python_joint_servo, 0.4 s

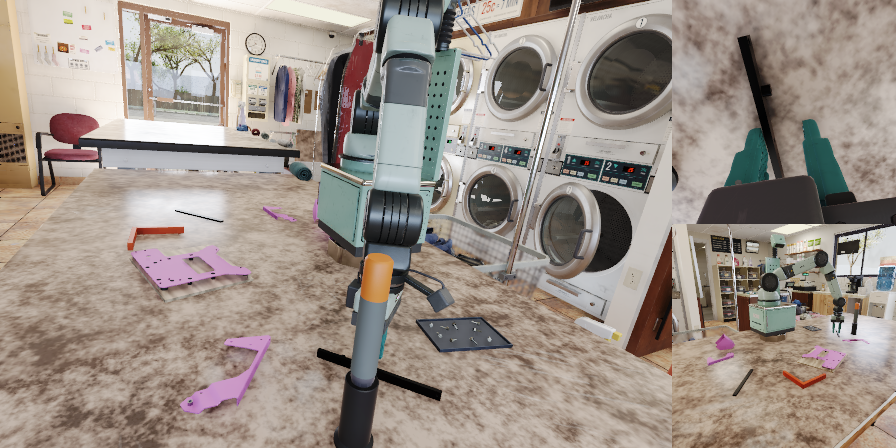R joints -66 61 -2 93 3 26 110, 220 430 23, 0 -1 -100, -73 -68 0, 32. Camera 500 835 371, -42 -86 -28, -91 41 10
arm.servo_j([-1.148, 1.071, -0.029, 1.628, 0.048, 0.446, 1.912])
arm.gripper.move(0.032)

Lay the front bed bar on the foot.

arm.servo_j([-1.153, 1.064, -0.029, 1.654, 0.050, 0.425, 1.914])
